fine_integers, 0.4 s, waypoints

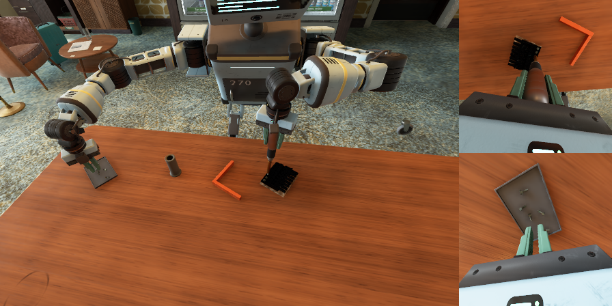R 523 -619 55, 0 1 -100, -58 82 1, 12. L 489 81 205, 0 -1 -100, -39 -92 1, 34. Base. Camera 997 17 717, -66 -11 -74, -10 99 -5
52342,-61880,5529,9534,-29934,-168,1171,48935,8092,20541,30694,-6176,44,3402,0,0,0

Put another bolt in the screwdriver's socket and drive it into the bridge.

52344,-62947,2387,9525,-29948,-84,1171,48930,8087,20700,30753,-6193,-50,0,14,47,2
